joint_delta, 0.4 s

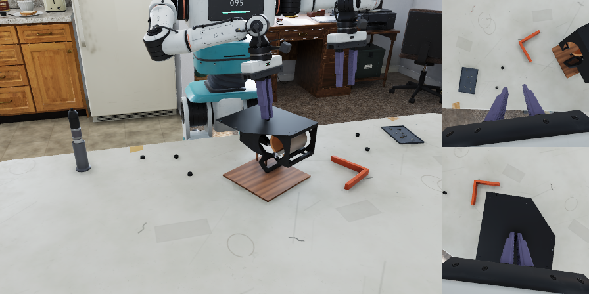R joints 76 13 -71 85 67 -95 38, 523 -2 206, 18 10 -98, 48 -88 0, 8. L joints 95 78 -89 128 -94 89 -120, 383 331 236, 17 3 -98, 18 -98 0, 40. Torso joints 399. Base. Camera 1528 -378 659, -86 20 -47, 23 97 0

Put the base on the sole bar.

R500500500499500500499519
